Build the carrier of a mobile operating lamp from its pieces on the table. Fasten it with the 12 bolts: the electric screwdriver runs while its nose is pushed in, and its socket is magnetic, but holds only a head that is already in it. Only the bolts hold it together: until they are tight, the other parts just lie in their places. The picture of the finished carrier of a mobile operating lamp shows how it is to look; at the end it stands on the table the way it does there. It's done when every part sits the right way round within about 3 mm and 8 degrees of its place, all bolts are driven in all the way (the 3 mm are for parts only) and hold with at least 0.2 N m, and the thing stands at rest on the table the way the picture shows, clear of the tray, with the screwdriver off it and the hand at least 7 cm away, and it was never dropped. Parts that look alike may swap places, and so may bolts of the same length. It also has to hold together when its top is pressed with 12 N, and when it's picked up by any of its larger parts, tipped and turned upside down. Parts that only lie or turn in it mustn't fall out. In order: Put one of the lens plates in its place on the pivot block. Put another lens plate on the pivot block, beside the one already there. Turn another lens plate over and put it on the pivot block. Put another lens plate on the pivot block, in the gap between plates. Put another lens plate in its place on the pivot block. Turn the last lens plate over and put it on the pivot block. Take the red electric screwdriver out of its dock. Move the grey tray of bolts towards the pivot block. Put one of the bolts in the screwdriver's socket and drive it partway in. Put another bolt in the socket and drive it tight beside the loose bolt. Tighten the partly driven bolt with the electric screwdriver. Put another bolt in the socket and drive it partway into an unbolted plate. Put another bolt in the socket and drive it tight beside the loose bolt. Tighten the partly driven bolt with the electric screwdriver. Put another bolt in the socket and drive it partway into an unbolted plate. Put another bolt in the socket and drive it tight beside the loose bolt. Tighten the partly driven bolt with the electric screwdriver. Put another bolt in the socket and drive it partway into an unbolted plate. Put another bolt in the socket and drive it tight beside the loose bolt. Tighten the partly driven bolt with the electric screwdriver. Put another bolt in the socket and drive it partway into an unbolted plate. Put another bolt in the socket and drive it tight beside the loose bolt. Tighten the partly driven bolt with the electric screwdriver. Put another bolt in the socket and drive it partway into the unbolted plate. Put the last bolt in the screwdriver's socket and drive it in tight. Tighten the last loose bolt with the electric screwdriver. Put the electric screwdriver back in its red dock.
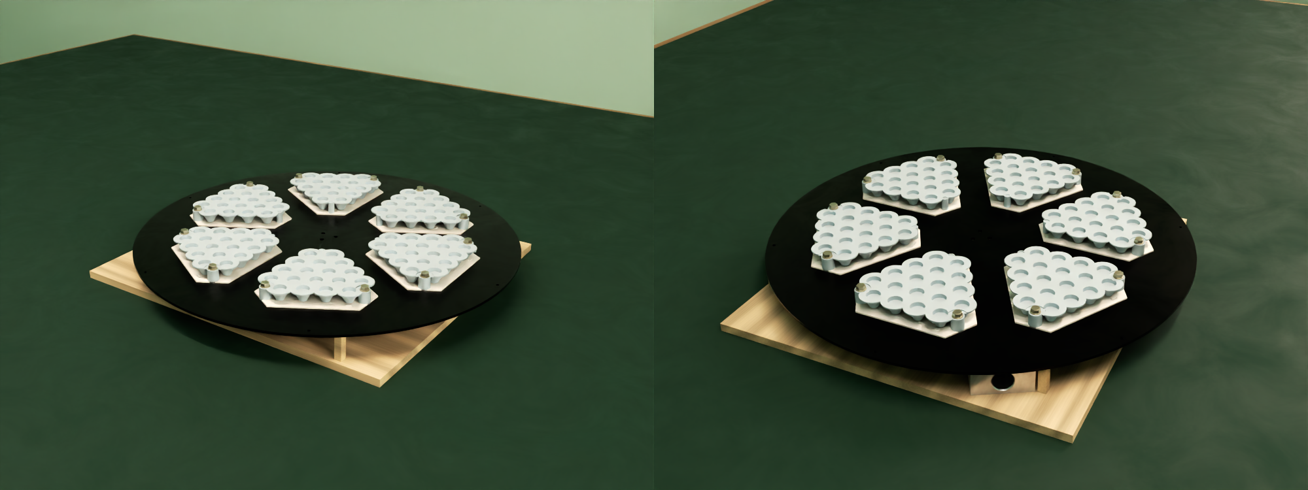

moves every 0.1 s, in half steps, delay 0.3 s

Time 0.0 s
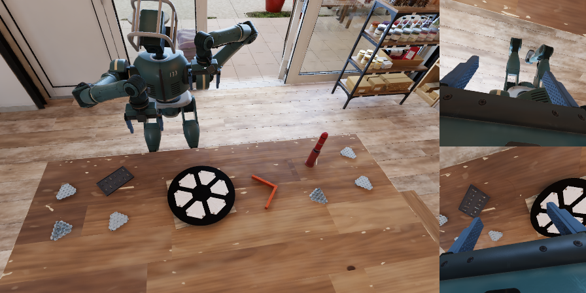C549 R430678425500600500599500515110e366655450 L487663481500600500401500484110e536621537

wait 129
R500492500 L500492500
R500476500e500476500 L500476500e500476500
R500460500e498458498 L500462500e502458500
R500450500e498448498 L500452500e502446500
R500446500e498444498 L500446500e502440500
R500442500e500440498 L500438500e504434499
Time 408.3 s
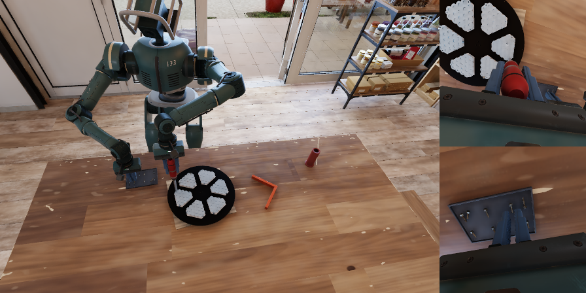C549 R404742405500600500403500477009e346685453 L458698386505597475402500478029e516631443

L498502500
hold
L500502502
hold
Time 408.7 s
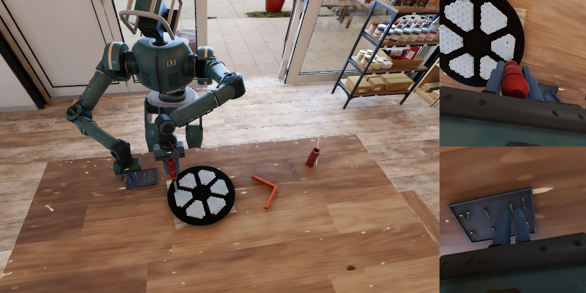C549 R404742405500600500403500477009e346685453 L458699386505597475402500478029e516632443

hold
L500502500
hold
hold
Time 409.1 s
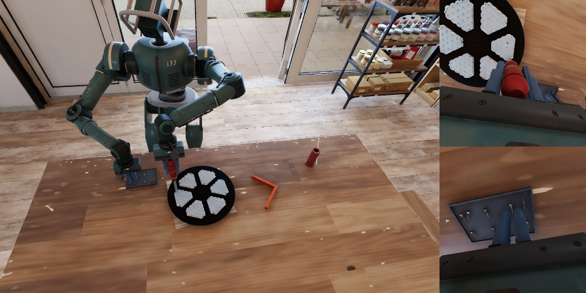C549 R404742405500600500403500477009e346685453 L458699386506596474402500478029e516632443

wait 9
R500502500500502500500
R500506500500504500500 L502506502
R500510502500506500500 L502508502
R500512502500506500500 L502510500
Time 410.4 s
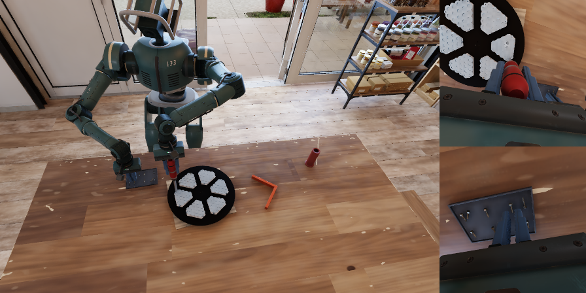C549 R404742405500600500403500477009e346685453 L458699386506596474402500478029e516632443

R500514502500504500500
R500514502
R500510500502502500500 L502508500
R500508500
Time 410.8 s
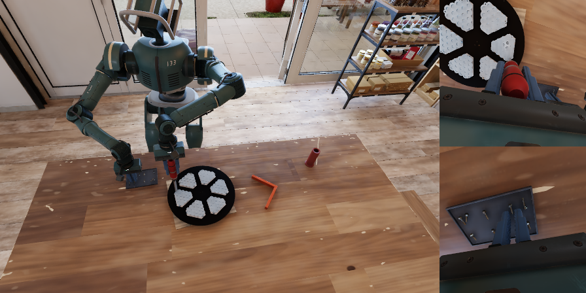C549 R404745406500600500402500481009e346686453 L458699386505596474402499478029e516632443

R500504500500500500500
L502508500
hold
R500500500500500500503
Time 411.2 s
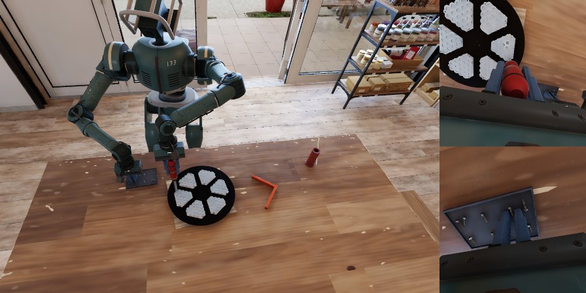C549 R404746406500600501402500483009e346687453 L459699386505596474402499478029e516632443

R500500500500500500503
R502502498500500500495
hold
hold
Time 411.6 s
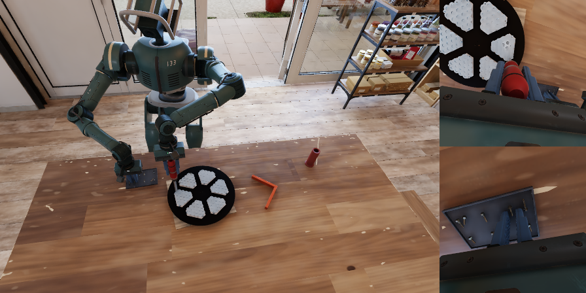C549 R404747406500600500402500482012e346687453 L459700386505597474402499478029e516632443

hold
R502500498
R501500496
R503502493
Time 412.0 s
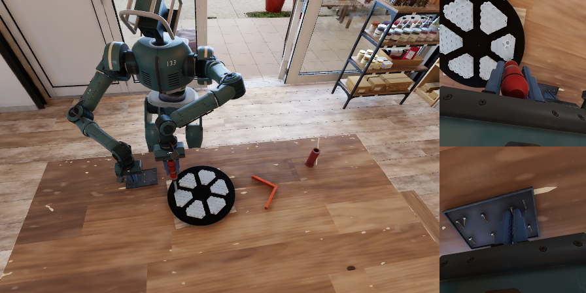C549 R404747406500600500402500482004e346687453 L459700386505596474402499478029e516632443

hold
R503502495 L502508500
hold
hold
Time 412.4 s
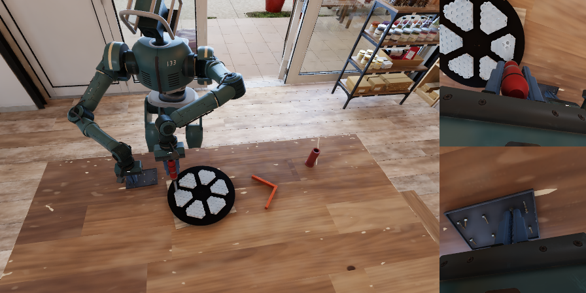C549 R405747405500600500402500482004e347687453 L459700386505596474402499478029e516632443

R500502498500500500495
hold
hold
hold
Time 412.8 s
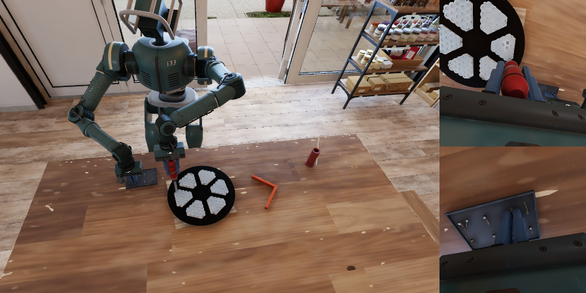C549 R405747405500600500402500482004e347686453 L459700386505596474402499478029e516633443

L502506502
hold
L500506502
hold
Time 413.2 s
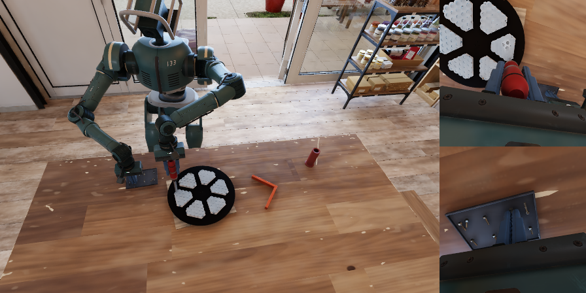C549 R405747404500600500402500482001e347686453 L459700386505596474402499478029e517633443

hold
hold
hold
hold
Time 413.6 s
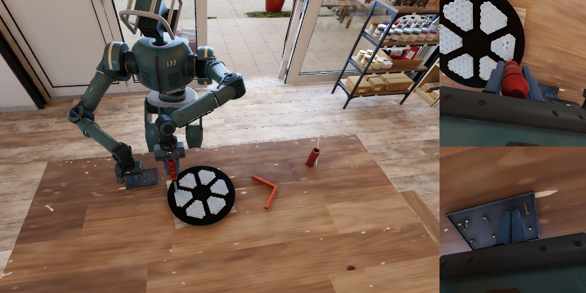C549 R405747404500600500402500482001e347686453 L458700386505596474402499478029e517633443

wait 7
L500502500
L500502498502498500500
L502502498502494500500
L502500498502490500500
L502496500
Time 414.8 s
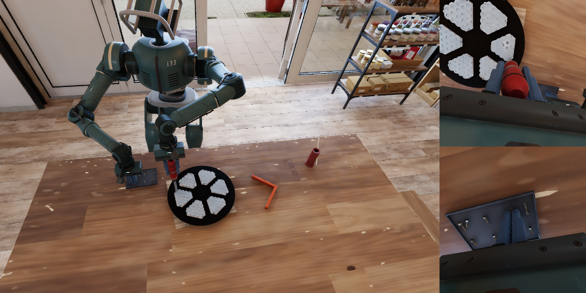C549 R405747404500600500402500482001e347686453 L458700386505596474402499478029e517632443

L500492500
L500488500
L500486500
hold
